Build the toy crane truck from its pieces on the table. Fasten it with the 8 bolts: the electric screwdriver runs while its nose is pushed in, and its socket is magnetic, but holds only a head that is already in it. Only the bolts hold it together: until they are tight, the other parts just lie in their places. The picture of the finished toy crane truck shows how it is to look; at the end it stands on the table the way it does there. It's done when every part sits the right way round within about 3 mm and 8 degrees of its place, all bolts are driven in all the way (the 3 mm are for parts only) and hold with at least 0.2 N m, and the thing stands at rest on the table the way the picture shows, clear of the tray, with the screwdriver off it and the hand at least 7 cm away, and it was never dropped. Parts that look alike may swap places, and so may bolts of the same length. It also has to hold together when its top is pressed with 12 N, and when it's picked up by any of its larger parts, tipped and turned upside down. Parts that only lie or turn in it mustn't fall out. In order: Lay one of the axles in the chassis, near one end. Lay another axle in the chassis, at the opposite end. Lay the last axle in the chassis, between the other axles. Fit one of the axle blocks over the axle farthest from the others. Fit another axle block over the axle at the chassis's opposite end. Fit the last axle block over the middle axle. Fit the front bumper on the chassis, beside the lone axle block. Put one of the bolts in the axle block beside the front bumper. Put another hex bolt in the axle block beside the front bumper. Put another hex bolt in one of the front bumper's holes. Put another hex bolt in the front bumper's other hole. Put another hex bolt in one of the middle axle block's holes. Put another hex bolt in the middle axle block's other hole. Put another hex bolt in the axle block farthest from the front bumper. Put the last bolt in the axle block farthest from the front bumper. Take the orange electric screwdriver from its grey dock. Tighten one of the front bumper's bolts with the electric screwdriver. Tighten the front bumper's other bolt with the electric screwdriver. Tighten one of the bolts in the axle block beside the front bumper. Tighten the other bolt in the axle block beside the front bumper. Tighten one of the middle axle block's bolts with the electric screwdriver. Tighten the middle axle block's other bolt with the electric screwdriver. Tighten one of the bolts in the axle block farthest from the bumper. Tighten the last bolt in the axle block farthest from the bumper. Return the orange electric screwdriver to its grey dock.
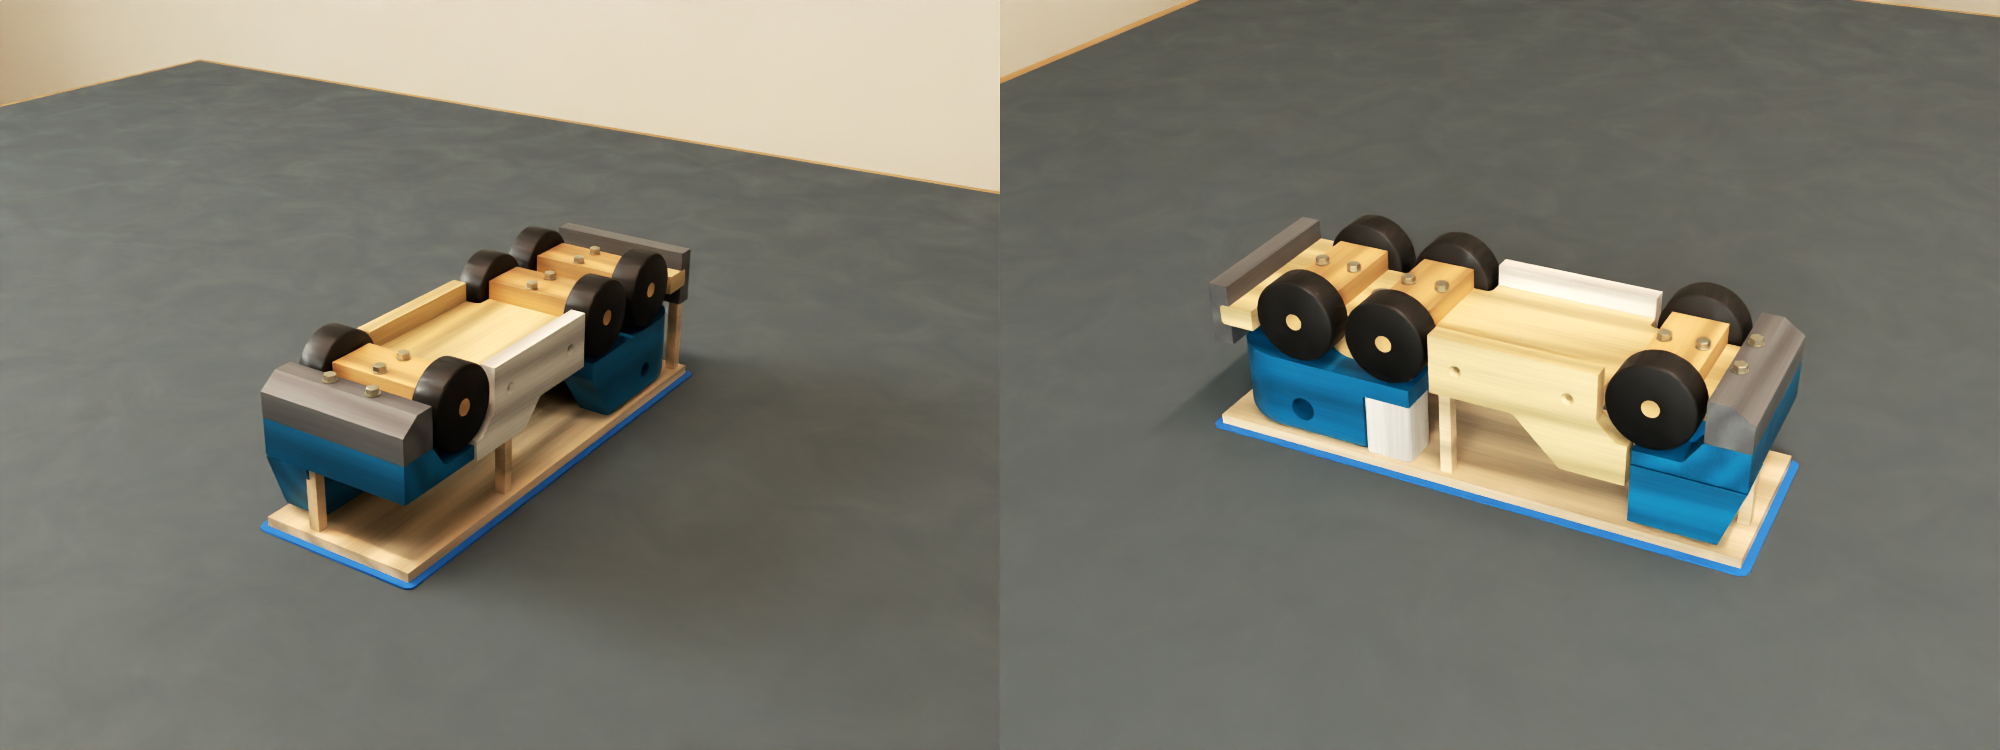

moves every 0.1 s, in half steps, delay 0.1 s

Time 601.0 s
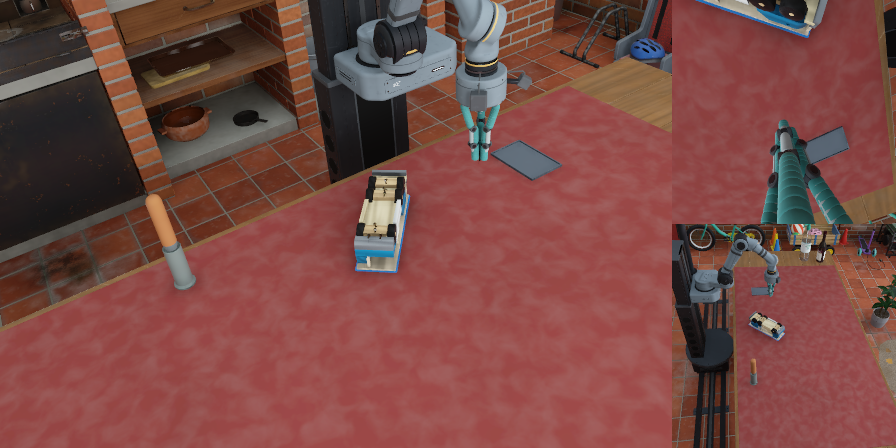C539 R555694535501600500435500576006e534589580

R436498499500578500500
R436500503500578500500
R434502505500578502500
R432502509500576502500
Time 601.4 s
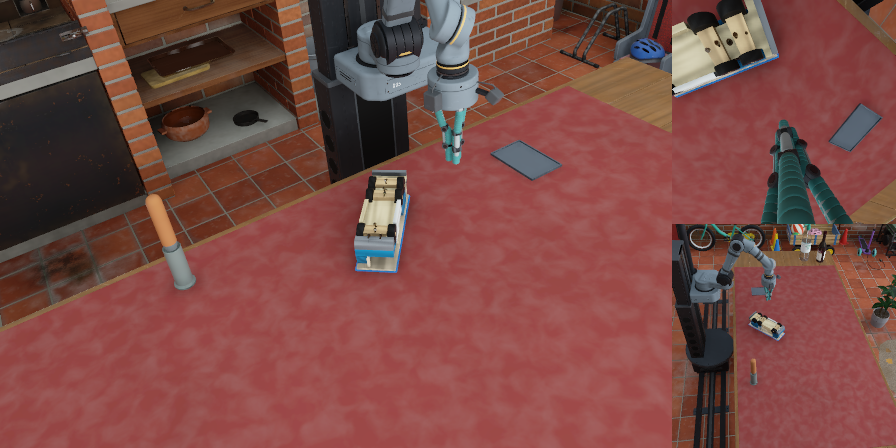C539 R541694534501600500488500599006e527587581

R432504511500576502500
R432506513500578502500
R432506517502578502500
R432506517500576502500
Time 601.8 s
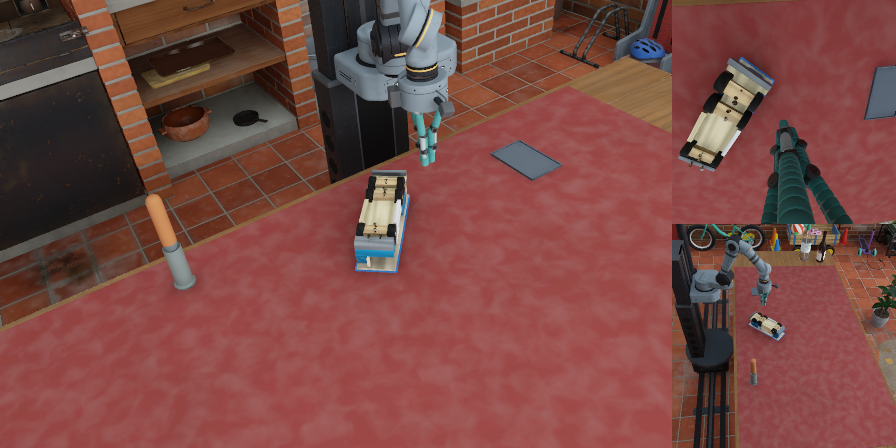C539 R526695536500600500546500589006e521586584

R432506517500576502500
R432512517500574502500
R436520513500568500500
R460530509500544500500
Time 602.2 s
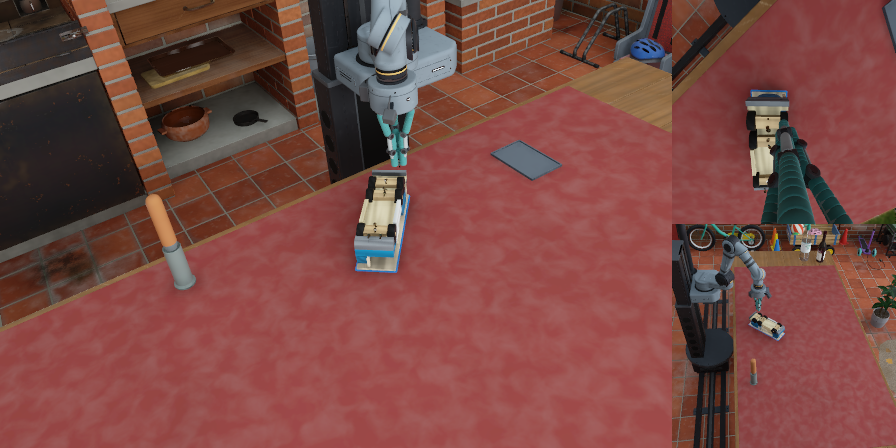C539 R511697540500600499587500548006e516585586

R484534504502518502500
R498522500
hold
R500500500
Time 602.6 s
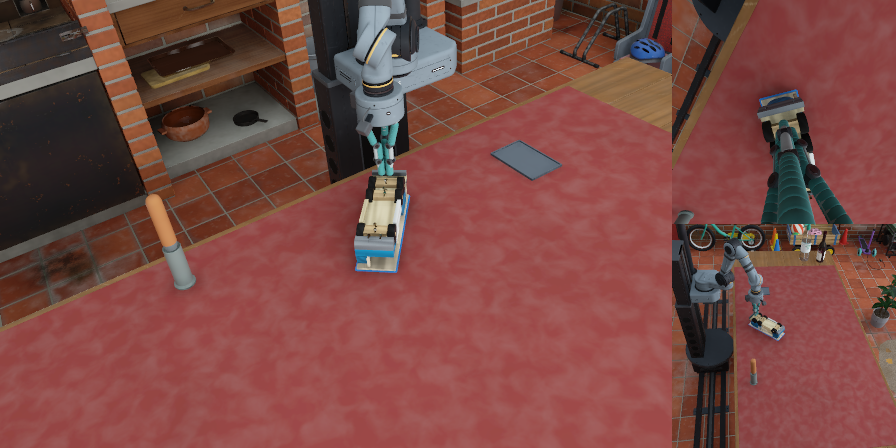C539 R505703541500600500596500529006e514587582

hold
hold
hold
hold
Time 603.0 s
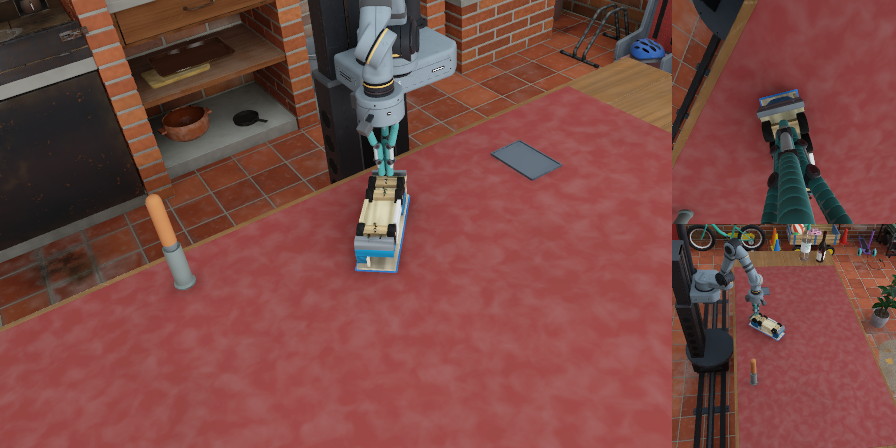C539 R505703541500600500596500530006e514587582

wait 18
R498502498
R496506498
R498506498
hold
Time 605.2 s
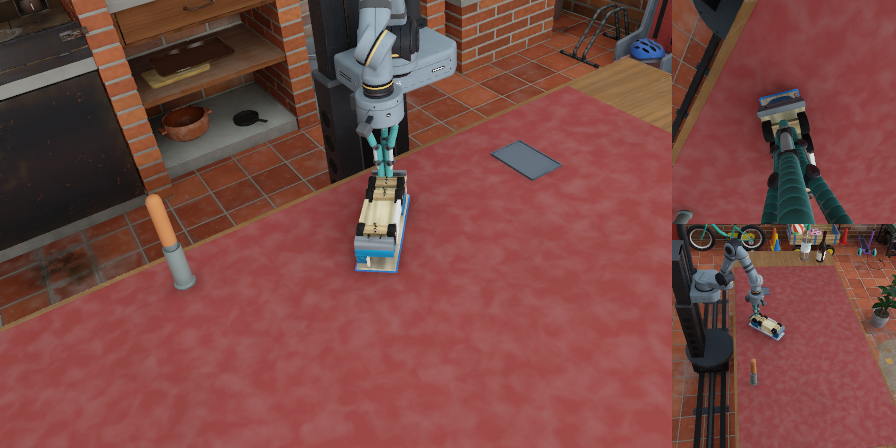C539 R505703541500600500595500530006e514587581

R500502500
hold
R500504500
R500504500
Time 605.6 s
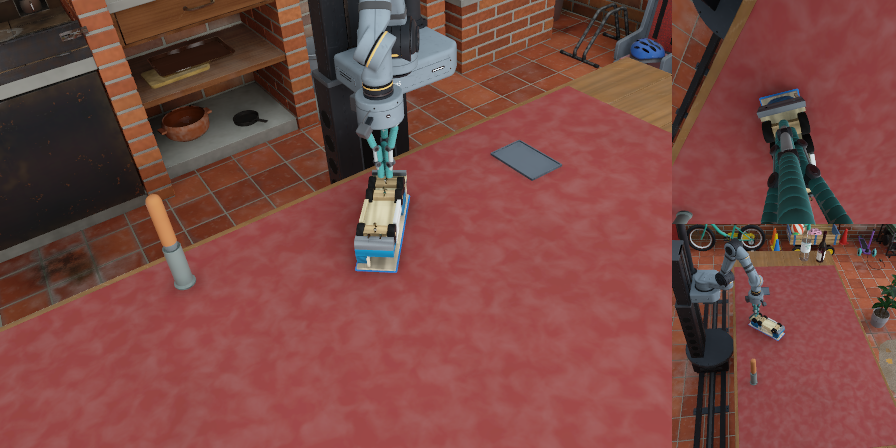C539 R505704541500600500595500530006e513587581

R500504500
R500504500
hold
hold
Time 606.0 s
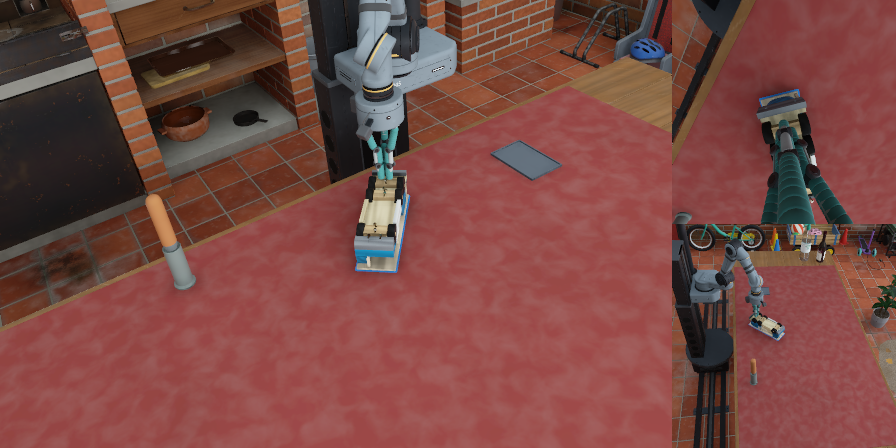C539 R505705541500600500595500530006e513588580

R500500500
hold
R500500500500500500514
R500500500500500500505
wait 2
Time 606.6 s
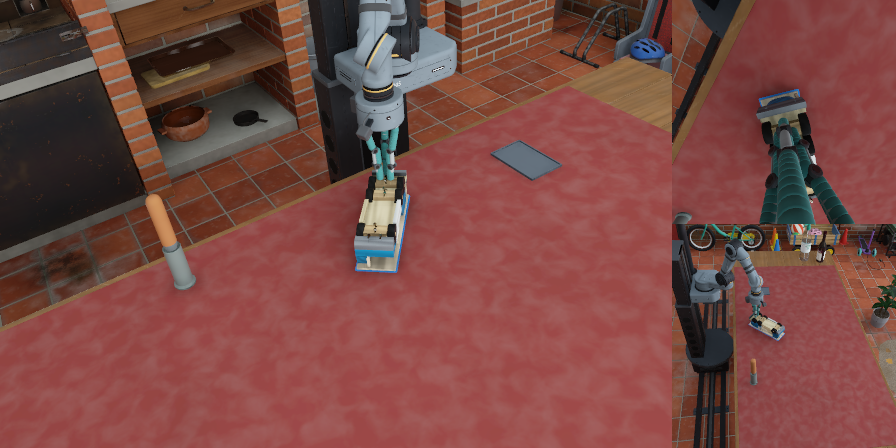C539 R505705541500600500595500530011e513588580

hold
hold
hold
hold
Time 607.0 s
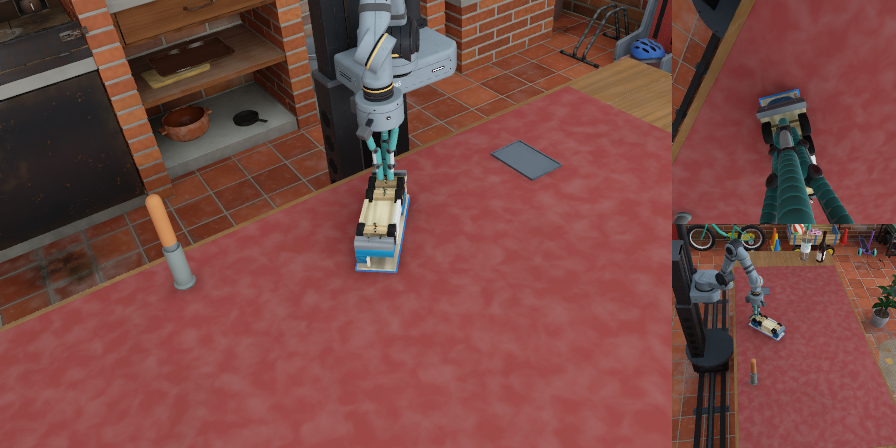C539 R505705541500600500595500530011e513588580

hold
hold
hold
hold
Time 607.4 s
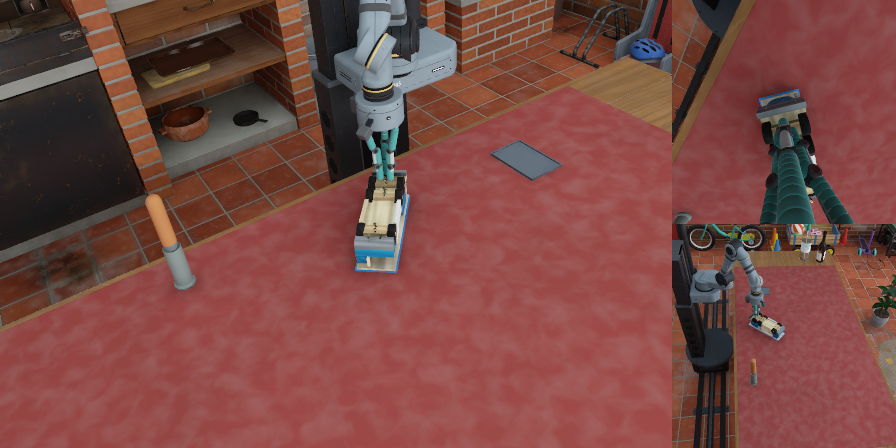C539 R505705541500600500595500530011e513588580

hold
hold
hold
hold
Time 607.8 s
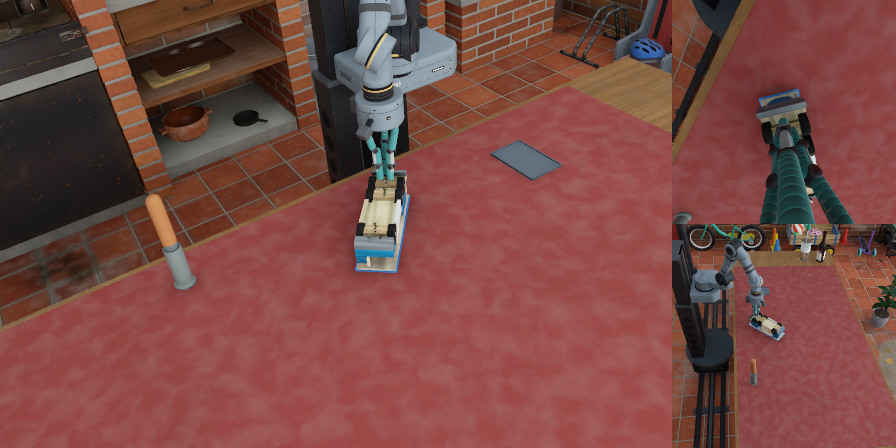C539 R505705541500600500595500530011e513588580

hold
hold
hold
hold
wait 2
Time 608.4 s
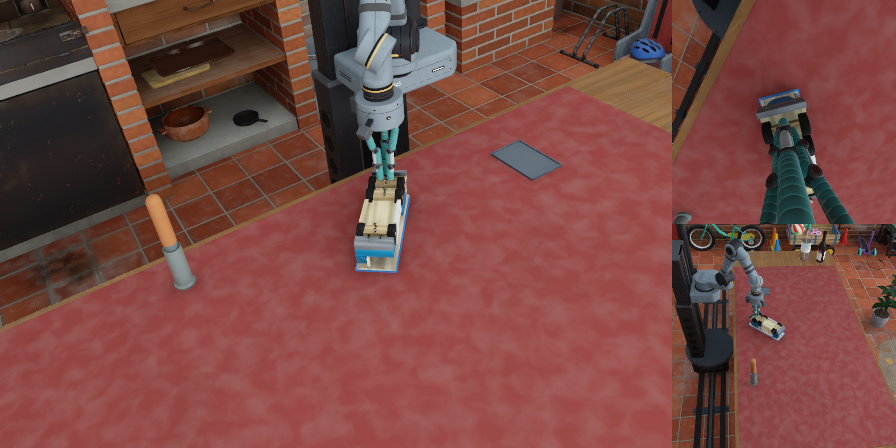C539 R505705541500600500595500530011e513588580

hold
hold
hold
hold
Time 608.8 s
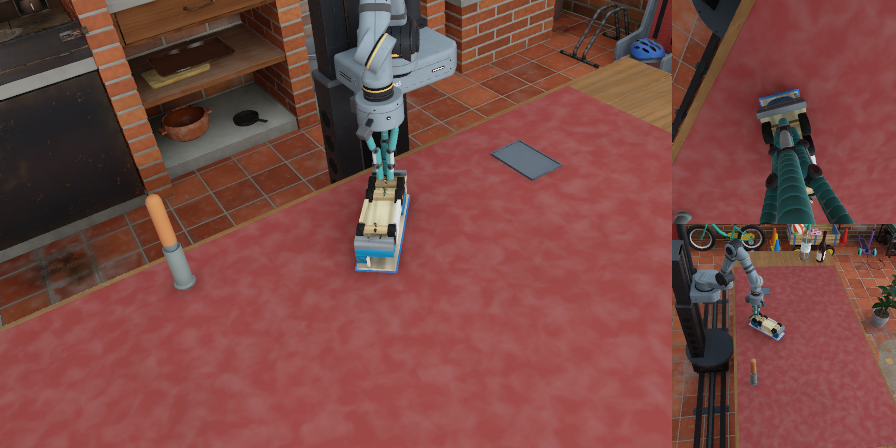C539 R505705541500600500595500530011e513588580

hold
hold
hold
hold
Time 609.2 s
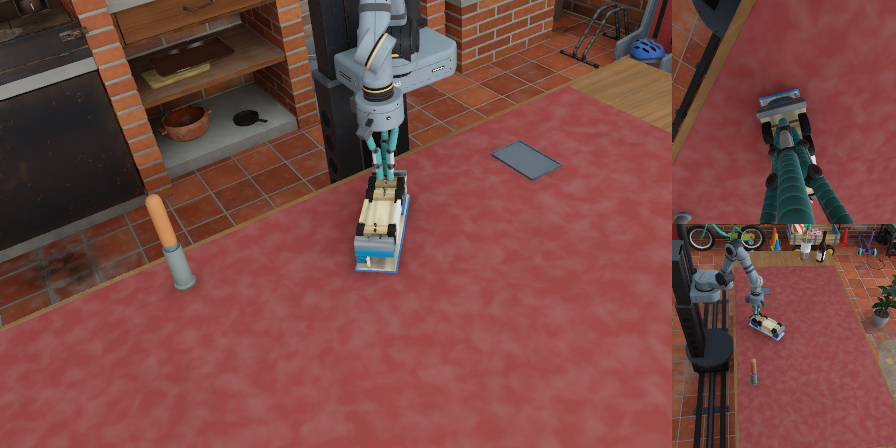C539 R505705541500600500595500530011e513588580

hold
hold
hold
hold
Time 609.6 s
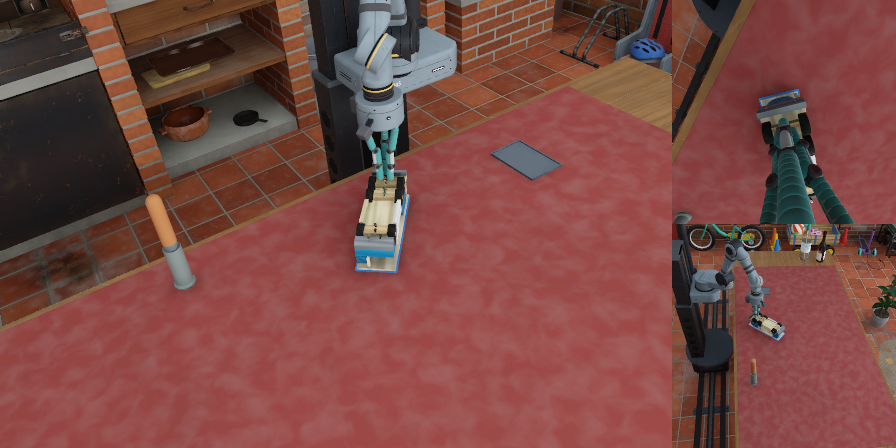C539 R505705541500600500595500530011e513588580

hold
hold
hold
hold
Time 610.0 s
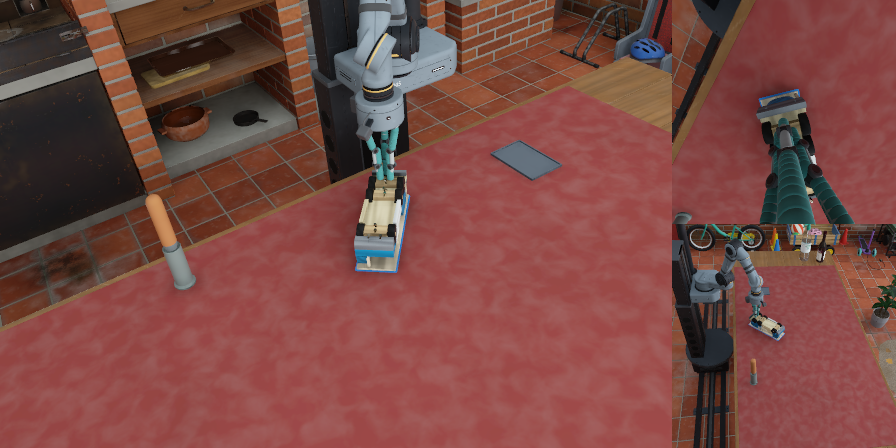C539 R505705541500600500595500530011e513588580

hold
hold
hold
hold
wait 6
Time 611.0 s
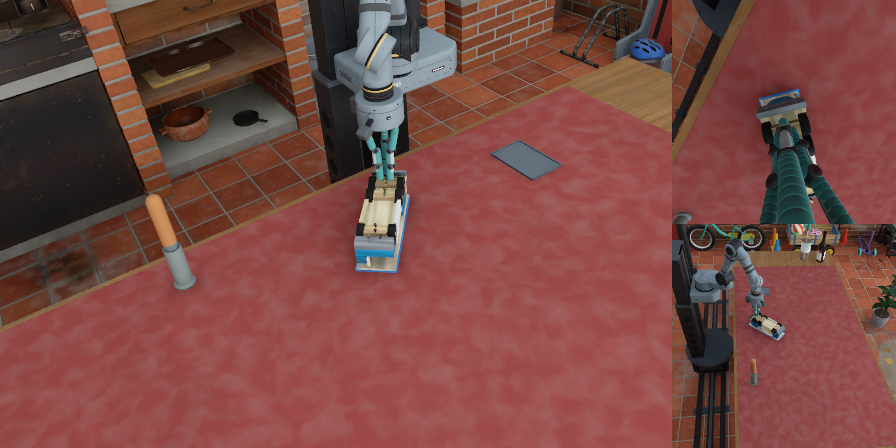C539 R505705541500600500595500530011e513588580

hold
hold
hold
hold
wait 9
